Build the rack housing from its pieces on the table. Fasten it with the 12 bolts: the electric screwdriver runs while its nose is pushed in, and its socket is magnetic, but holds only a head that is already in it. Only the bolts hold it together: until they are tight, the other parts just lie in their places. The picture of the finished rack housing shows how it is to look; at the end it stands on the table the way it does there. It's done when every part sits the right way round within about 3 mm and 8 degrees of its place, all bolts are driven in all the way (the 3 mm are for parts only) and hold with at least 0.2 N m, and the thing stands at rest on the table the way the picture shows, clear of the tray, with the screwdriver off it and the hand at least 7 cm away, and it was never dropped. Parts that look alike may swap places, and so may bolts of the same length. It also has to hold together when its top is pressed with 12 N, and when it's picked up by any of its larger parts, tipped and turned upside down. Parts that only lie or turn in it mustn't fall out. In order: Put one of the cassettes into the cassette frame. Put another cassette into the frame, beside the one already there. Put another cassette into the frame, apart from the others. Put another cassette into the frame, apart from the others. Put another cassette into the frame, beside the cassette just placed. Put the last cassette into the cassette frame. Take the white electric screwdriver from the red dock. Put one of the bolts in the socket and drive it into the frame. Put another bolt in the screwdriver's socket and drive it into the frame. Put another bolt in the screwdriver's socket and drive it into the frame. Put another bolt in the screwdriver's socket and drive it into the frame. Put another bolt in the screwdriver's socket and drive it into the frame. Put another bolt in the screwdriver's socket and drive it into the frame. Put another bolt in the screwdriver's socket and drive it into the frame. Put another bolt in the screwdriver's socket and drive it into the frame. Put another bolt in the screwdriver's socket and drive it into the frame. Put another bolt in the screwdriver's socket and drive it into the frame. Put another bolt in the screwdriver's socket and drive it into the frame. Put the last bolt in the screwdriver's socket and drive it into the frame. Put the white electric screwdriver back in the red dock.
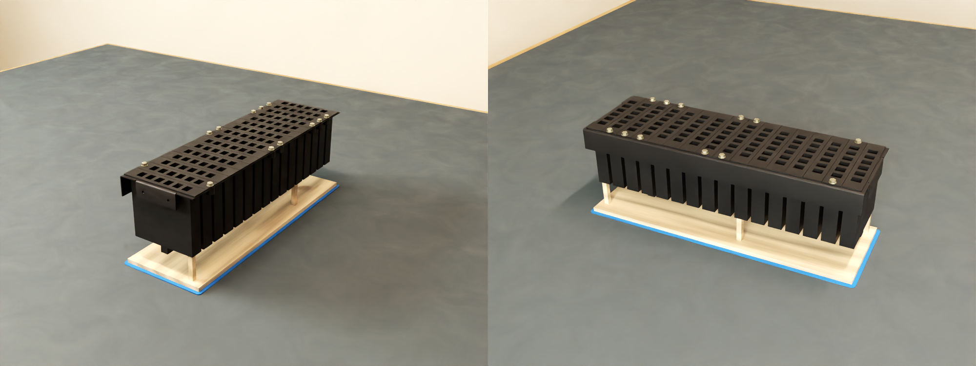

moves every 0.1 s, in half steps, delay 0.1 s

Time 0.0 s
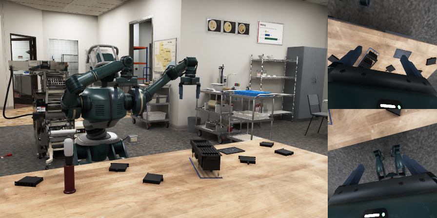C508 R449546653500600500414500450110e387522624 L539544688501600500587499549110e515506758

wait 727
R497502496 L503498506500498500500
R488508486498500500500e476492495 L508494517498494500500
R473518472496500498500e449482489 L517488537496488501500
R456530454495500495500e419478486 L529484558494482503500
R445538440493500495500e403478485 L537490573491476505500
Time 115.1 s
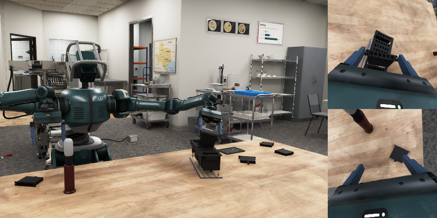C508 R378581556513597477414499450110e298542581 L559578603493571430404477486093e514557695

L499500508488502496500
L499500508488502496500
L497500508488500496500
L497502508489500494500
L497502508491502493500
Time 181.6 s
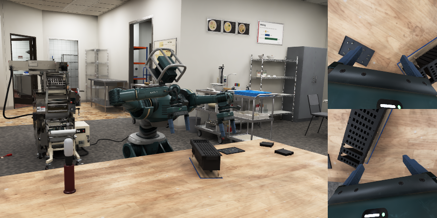C508 R524581624517597481430499429110e440538629 L598592661518597483436498423110e607547742

L583514543511422526500e510508515
Re500496502 L582514539507420523500
L580514535501420520500
L580516535497418520500
L582520535495416520500
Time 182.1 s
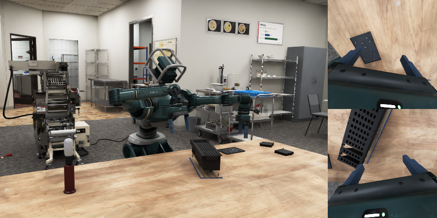C508 R524581624517597481429499429110e439537630 L620596672500600498506498400110e610550746

L581518531491416519500
L579518528490416517500
L579518526488414513500e517512541
Re500500500 L578520524487414510500
L578520524483416508500e518514551
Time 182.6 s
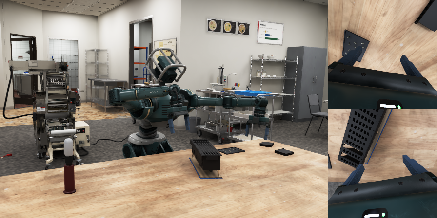C508 R524581624517597481430499429110e439536630 L642601681489598484577499436110e615555755

L578524524481416506500
L576520522480416501500
L574526524480418499500
L572524521480422497500
L570524521482426496500e505510537
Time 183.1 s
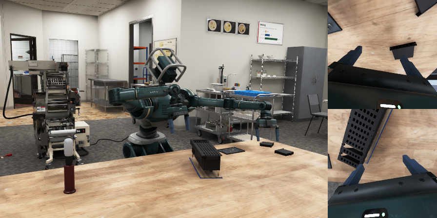C508 R524581624517597481430499429110e439537630 L663607687506593464599498512110e618560769

Re500504500 L554520517484440496500
L535512513490460497500
L517506506494480497500
L506508503
L502500500500498500500
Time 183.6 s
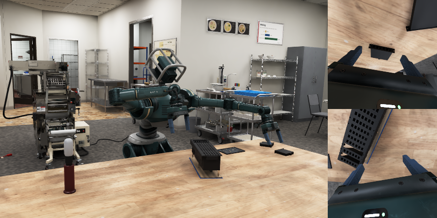C508 R524581624517597481430499429110e440537630 L676612691527588461583499556110e619561775

hold
hold
hold
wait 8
L500504498
L502508496
